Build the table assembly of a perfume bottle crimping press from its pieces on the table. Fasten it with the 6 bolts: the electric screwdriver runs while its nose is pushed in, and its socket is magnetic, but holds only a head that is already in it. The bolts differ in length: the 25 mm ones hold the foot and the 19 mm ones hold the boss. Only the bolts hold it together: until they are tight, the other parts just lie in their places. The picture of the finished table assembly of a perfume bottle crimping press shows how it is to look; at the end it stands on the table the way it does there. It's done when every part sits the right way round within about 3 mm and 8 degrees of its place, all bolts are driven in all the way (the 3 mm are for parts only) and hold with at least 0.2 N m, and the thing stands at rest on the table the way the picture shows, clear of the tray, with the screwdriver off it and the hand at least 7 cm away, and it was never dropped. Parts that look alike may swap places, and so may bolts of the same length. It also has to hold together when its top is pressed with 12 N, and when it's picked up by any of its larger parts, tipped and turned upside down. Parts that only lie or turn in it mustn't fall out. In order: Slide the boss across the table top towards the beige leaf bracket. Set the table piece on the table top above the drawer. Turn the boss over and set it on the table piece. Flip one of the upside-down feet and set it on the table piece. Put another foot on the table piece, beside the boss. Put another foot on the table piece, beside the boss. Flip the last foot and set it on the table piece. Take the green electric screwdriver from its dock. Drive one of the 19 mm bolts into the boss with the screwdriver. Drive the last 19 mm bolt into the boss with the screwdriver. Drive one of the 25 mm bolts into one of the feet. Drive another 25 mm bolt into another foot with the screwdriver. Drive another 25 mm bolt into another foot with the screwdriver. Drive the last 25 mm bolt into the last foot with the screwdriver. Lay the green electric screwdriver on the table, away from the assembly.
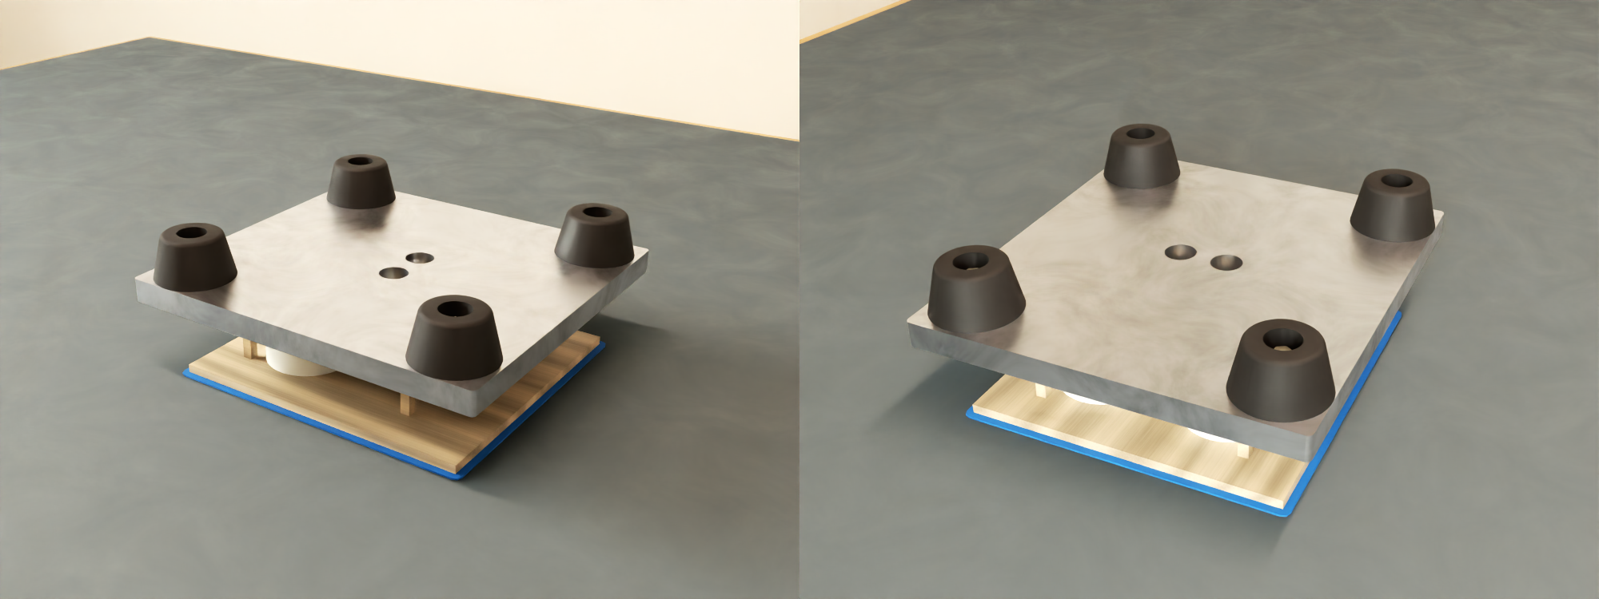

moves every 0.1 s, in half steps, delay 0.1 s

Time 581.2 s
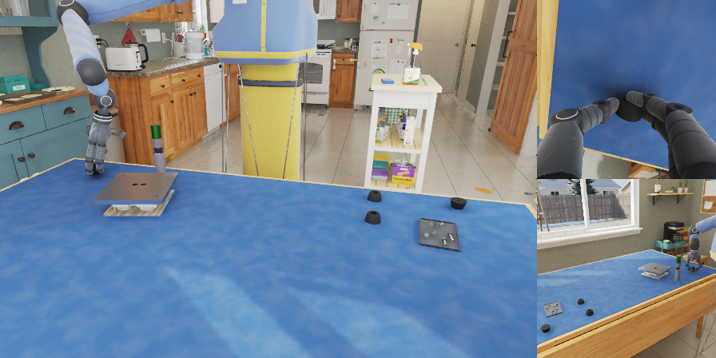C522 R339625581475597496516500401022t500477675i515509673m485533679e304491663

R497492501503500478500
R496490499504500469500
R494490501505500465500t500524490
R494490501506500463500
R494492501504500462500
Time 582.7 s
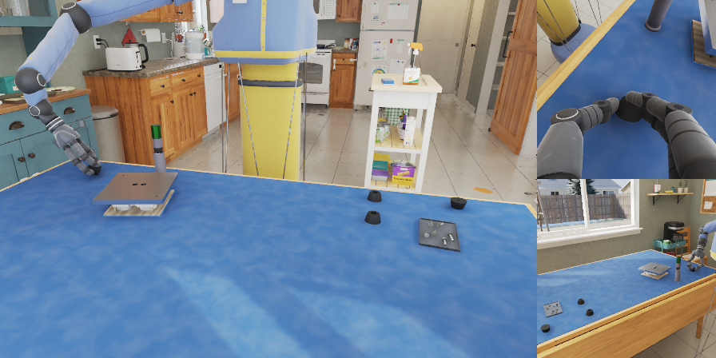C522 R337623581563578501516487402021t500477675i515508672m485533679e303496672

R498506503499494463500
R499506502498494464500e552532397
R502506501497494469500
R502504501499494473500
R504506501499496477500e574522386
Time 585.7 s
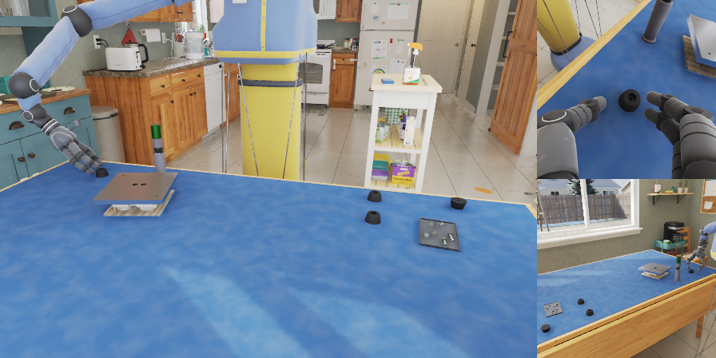C522 R337621581562578501517487402064t500455677i515542678m485542678e302495675

R506488502499504536500
R508486503501502534500
R511488502501502534500
R509488501501502537500
R507488500501504537500
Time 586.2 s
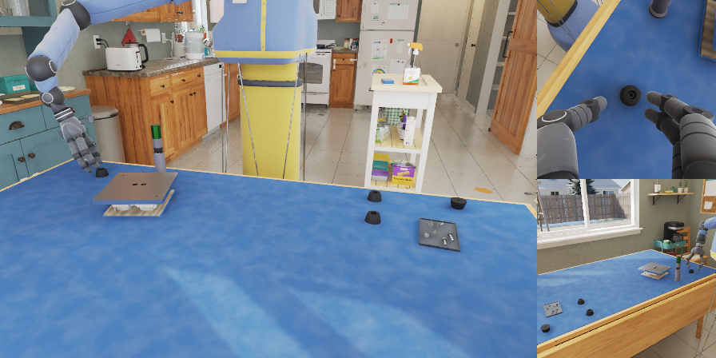C522 R337620581534594499517493402064t500456677i515542678m485542678e299490679

R507488500501502534500
R508490503502502533500
R508490503501502530500e505494472
R509492501500502524500
R506494502501500516500
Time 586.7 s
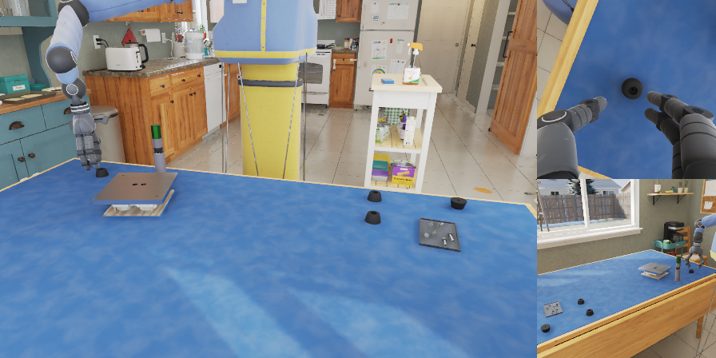C522 R338618581505600499516499401064t500456677i515542678m485542678e300488674

hold
hold
hold
hold
hold
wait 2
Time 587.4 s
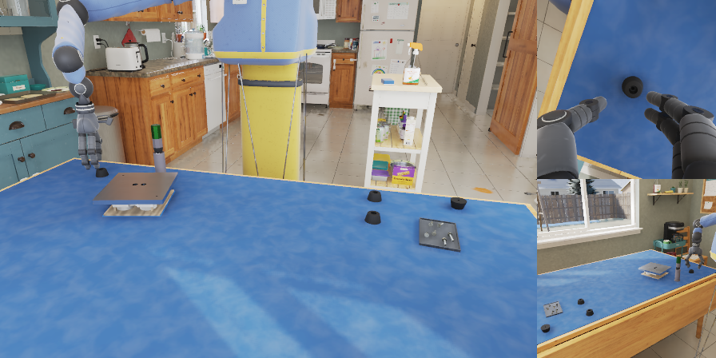C522 R338618581500600500516500401064t500456677i515542678m485542678e300488673

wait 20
R506498499
R519504494
R530514492i500499500m500499500
R527524492t500504499i500497499m500497499
R517528497t500506499i500495499m500495499
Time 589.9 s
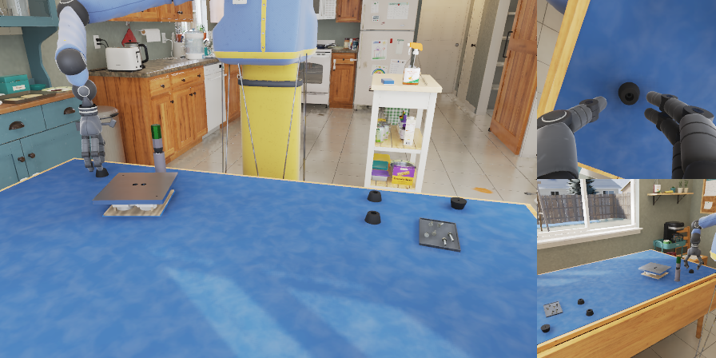C522 R342621579500600500516500401063t500456677i515541678m485541678e302491670

R507526500t500508499i500494499m500494499
R503522502t500508499i500494499m500494499
Rt500507499i500494499m500494499
R502500501t500498501i500501501m500501501
hold
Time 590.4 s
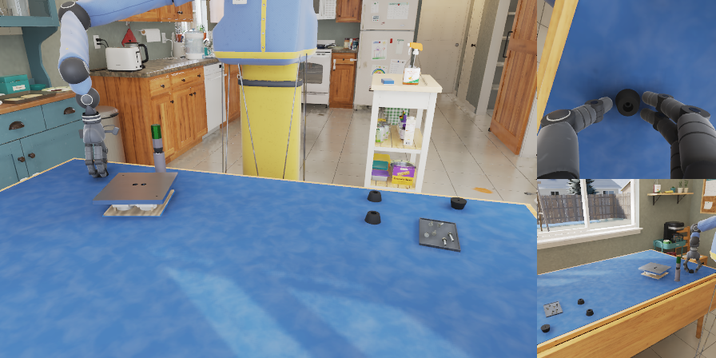C522 R343626579500600500516500401046t500466675i515534677m485534677e303493669

Rt500503501i500498501m500497501
Rt500511500i500489500m500489500
Rt500512500i500488500m500488500
Rt500512500i500488500m500488500
Rt500501500i500501500m500499500
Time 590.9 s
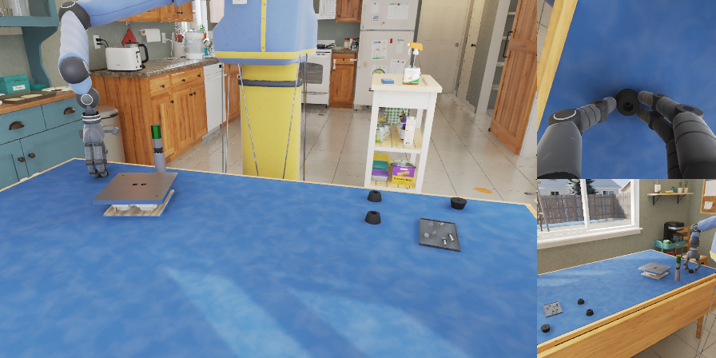C522 R343626579500600500516500401031t500473677i515527678m485526678e303493669

Rt500502499i500499499m500499499
Rt500505497i500497498m500497498
Rt500507497i500495498m500495498
hold
Rt500507498i500494499m500494499
hold
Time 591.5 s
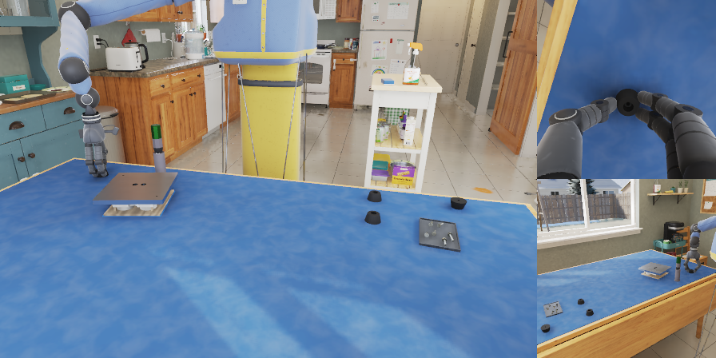C522 R343626579500600500516500401030t500474676i515527678m485526678e303493669

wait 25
R503494502
R504474501
R506452492
R514446469
R523454443e516488448
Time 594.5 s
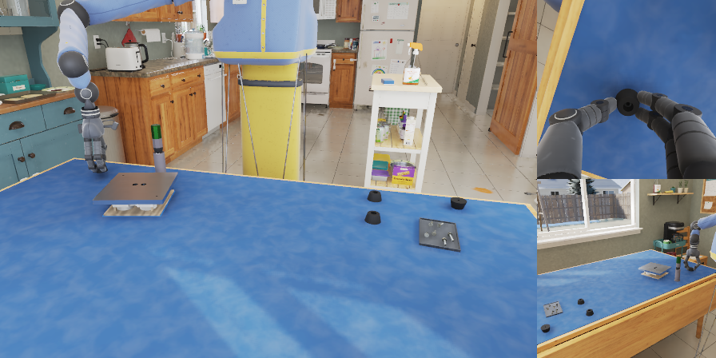C522 R344619576500600499516499401030t500474676i515526678m485526678e303491668

R530462418
R534470409
R535474407
R532474411
R534472412499498502500i500494498
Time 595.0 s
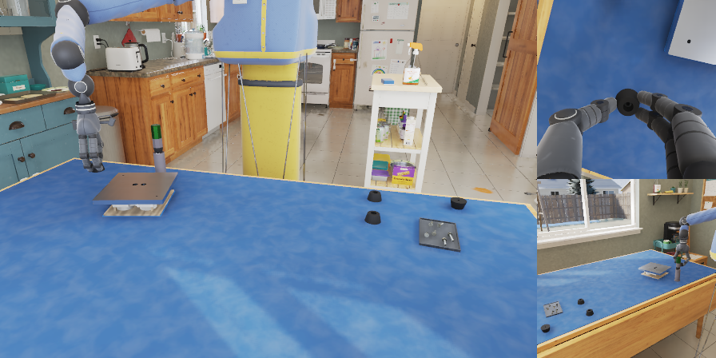C522 R352611552501600500516500401030t500474676i515526678m485526678e312491647

R536472413e547490418
R536474413e550468410
R531474412
R530472411e557484420
R530472411
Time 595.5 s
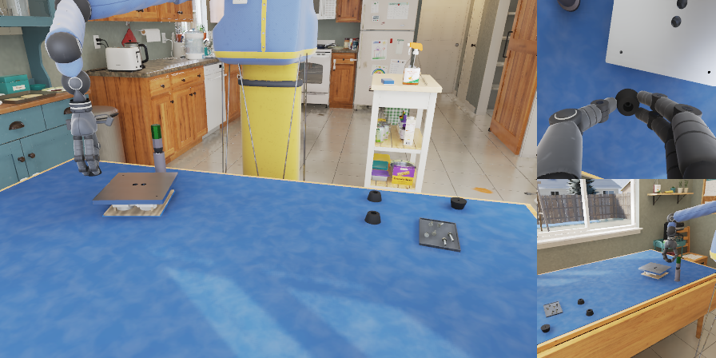C522 R360605528500600500517500401030t500474676i515526678m485526678e325485625

R531472409
R531474409499498502500
R535472407
R535476410
R531486424
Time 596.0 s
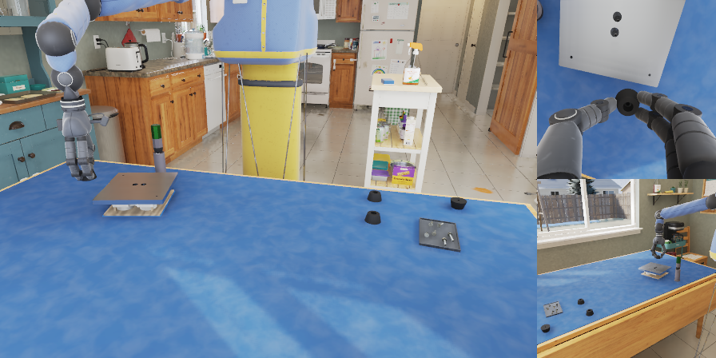C522 R368599503500600501518501402030t500474676i515526678m485526678e345483604

R522498440
R511518466m500494498
R504532491e531516483
R499524504
Rm500495498
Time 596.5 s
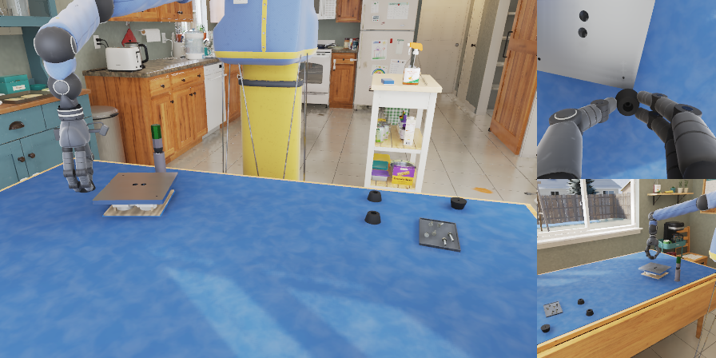C522 R371604494500600500518500402030t500474676i515526678m485525678e356484597

hold
hold
hold
hold
hold
hold
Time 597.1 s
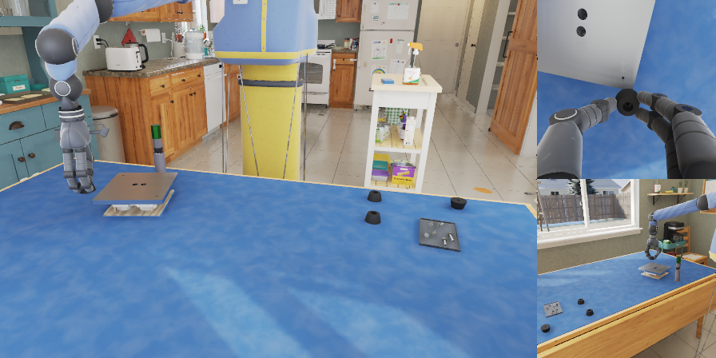C522 R371604494500600500518500402030t500474676i515526678m485525677e356484597

R503496502
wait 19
R507498505
R524504511
R540512520
R543516522
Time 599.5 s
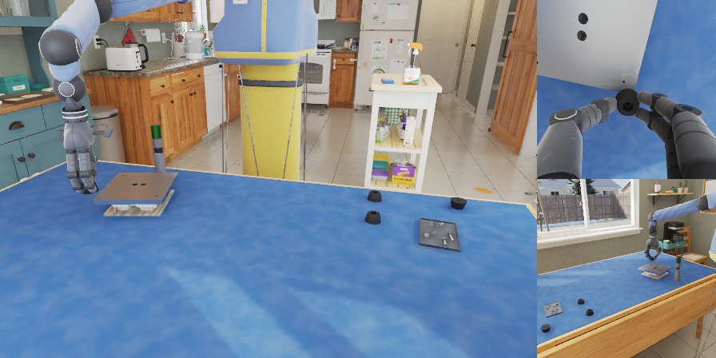C522 R375606496500600500518500402030t500474676i515526678m485525677e355486598

R535518519
R521518512
R510514507
R503506502
hold
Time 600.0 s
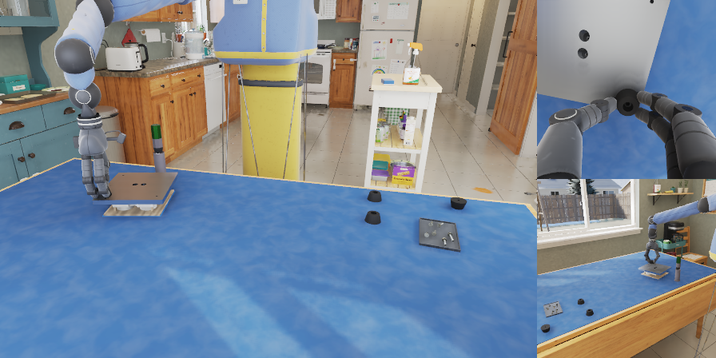C522 R380610499500600500518500402030t500474676i515526678m485525677e355489599

hold
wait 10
R502498504
R502500504
R501500503
R501500503t500504499i500497499m500497499
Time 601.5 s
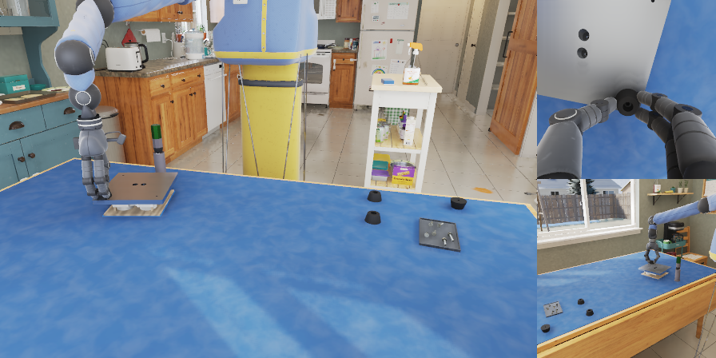C522 R380611499500600500518500402030t500474676i515526678m485525677e355489599

Rt500501500i500499500m500499500
Rt500499500i500501500m500501500
Rt500497500i500503500m500503500
Rt500496500i500504500m500504500
Rt500493500i500507500m500507500
Rt500492500i500509500m500508500
R502496501i500506500
